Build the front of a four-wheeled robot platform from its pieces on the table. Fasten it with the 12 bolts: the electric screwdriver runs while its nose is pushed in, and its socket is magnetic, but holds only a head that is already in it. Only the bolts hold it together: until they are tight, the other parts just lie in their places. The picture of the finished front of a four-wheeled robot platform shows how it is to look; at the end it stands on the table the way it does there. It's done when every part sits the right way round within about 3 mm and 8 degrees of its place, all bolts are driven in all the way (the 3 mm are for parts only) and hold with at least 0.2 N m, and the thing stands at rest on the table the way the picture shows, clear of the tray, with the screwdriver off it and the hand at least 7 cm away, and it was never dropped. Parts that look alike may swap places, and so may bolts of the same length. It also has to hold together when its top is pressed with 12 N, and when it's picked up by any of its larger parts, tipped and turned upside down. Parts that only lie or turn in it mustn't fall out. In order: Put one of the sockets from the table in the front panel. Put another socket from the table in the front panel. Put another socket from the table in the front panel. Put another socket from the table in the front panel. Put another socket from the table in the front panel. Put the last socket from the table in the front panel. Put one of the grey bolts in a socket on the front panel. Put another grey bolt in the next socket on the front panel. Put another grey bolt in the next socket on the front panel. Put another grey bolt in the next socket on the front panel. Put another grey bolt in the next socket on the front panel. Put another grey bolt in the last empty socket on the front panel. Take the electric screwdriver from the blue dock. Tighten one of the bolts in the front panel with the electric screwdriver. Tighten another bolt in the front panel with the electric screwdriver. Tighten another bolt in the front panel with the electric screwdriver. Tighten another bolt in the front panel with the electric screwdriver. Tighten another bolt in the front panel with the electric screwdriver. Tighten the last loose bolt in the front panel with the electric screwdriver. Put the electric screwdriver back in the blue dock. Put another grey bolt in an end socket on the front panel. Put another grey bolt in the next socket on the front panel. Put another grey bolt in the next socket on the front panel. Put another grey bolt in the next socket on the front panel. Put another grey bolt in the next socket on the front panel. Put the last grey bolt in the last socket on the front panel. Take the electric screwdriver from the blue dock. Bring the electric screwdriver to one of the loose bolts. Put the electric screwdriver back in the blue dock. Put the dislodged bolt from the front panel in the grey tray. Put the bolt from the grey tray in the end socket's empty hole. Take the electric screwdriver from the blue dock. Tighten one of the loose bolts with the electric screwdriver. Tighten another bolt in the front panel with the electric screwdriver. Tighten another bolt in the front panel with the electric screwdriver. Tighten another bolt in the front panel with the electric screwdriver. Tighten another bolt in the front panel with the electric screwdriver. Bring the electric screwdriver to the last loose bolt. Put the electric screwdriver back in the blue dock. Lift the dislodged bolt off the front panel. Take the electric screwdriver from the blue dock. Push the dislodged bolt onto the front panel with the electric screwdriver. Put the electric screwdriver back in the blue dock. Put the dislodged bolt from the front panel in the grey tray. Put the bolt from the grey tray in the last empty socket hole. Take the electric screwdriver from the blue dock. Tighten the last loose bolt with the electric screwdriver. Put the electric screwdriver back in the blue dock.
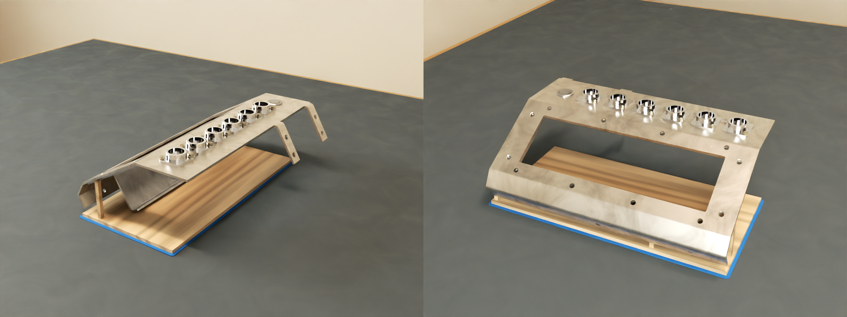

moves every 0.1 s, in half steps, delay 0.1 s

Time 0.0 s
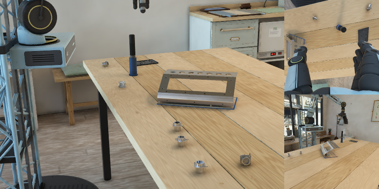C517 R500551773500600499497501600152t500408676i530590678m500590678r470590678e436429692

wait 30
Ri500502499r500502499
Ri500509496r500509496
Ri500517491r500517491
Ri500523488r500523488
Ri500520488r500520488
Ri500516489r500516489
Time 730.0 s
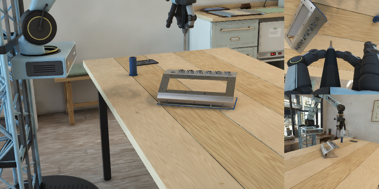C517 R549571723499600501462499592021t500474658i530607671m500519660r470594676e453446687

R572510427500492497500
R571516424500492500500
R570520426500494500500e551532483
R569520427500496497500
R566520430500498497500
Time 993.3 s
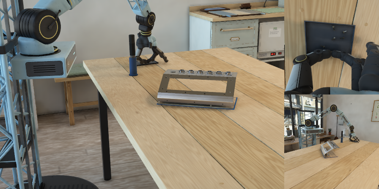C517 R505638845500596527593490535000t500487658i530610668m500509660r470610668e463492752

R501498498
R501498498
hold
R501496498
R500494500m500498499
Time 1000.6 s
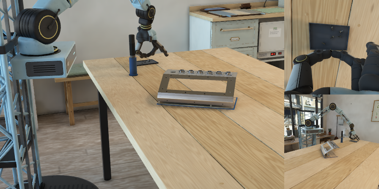C517 R506628842501596527593490535000t500488658i530610668m500508660r470610668e462485748

R544452419
R543454421498498499500
R541452420
R541452417498500499500
R542454415498500499500
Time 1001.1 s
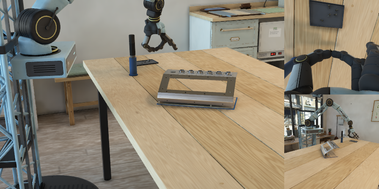C517 R517615820501596527593488536000t500488658i530610668m500508660r470610668e465472730

R539456416500498497500
R539458416500498497500
R542464413
R544472409498500499500
R546480408498498496500
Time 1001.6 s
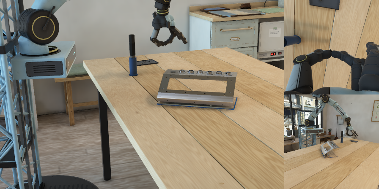C517 R529603797504596527592486537000t500488658i530610668m500508660r470610668e466462713

R543486408
R543492411497498497500
R545498412498500496500
R545502412
R544502409500498497500
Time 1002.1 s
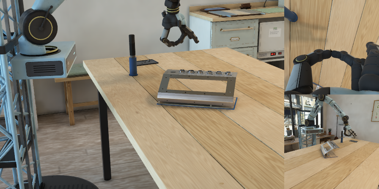C517 R541600773507596526591483538000t500488658i530610668m500508660r470610668e468458699

R547504409498498496500
R547504409
R546504408500500497500
R544502407500500497500
R543500408498498496500
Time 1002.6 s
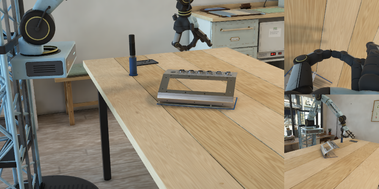C517 R554601749509596526590481539000t500488658i530610668m500508660r470610668e472458685

R542498410498498496500
R541500407
R541500407500500497500
R546502408
R547502409500500497500
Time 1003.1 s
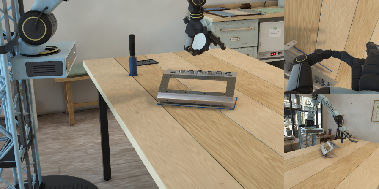C517 R566601724512596526589478540000t500488658i530610668m500508660r470610668e476460672

R549504408500500497500
R549506408500500497500
R546508408500500497500
R544510409e519522461
R543508411
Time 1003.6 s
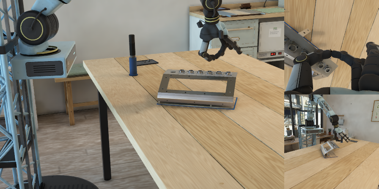C517 R579602699514596526588476540000t500488658i530610668m500508660r470610668e481465659

R543508414
R542512413
R538516417
R526520444
R514520470498500499500
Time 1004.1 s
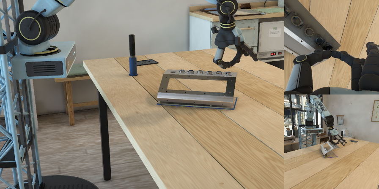C517 R590606676514596526588476540000t500488658i530610668m500508660r470610668e486472648

R505512491
hold
hold
hold
hold
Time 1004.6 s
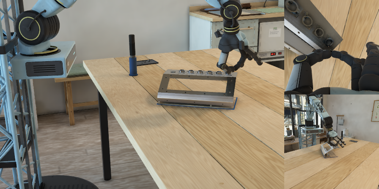C517 R592608672514596526588476541000t500488658i530610668m500508660r470610668e488475646

R500500500
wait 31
R497502500
R492506501
R492508501
R493508502
R496508502
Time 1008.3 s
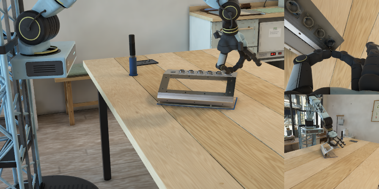C517 R591609672514596526588476540000t500488658i530610668m500508660r470610668e488475646

hold
R500502500
hold
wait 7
R502500501
R502502501
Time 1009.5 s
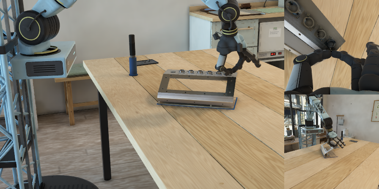C517 R591611672514596526588476540000t500488658i530610668m500508660r470610668e488475646

R500504500
hold
R498502499
R499502502
R499504502
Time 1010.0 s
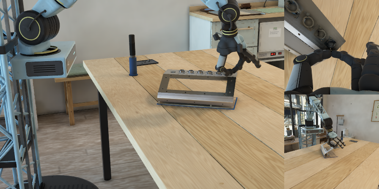C517 R591611672514596526588476540000t500488658i530610668m500508660r470610668e488475646

hold
hold
R500502500
hold
hold
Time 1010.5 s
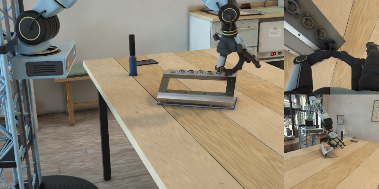C517 R591611673514596526588476540000t500488658i530610668m500509660r470610668e489475646

hold
hold
hold
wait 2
R500496500
R500490500502500501500
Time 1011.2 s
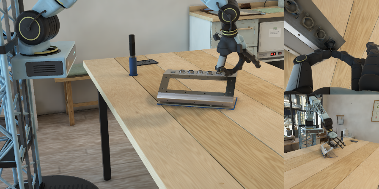C517 R591611673514596526588476540000t500488658i530610668m500509660r470610668e489475646

R504484498
R507484495
R507488495501498498500
R504492495
R503496497500500500500
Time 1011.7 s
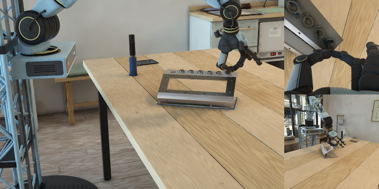C517 R592608672514595527588475541000t500488658i530610668m500508660r470610668e488475645

hold
hold
hold
hold
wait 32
R497504500
